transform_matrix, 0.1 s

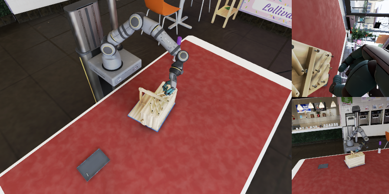R 530 -19 210, -38 -59 -72, 80 -60 7, 3, tips 14 28 90, 15 51 91, 5 36 62. Base. Camera 858 -544 946, -40 46 -79, 74 67 1
matrix: 0.467 0.800 -0.377 0.530 0.548 -0.597 -0.586 -0.019 -0.694 0.067 -0.717 0.210; gripper: 0.003; thumb: 0.014 0.028 0.090; index: 0.015 0.051 0.091; middle: 0.005 0.036 0.062
base: 0.000 0.000 0.000

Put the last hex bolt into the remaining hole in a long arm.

matrix: 0.646 0.672 -0.362 0.520 0.524 -0.735 -0.430 -0.072 -0.555 0.088 -0.827 0.202; thumb: 0.015 0.029 0.090; index: 0.015 0.050 0.091; middle: 0.005 0.036 0.063
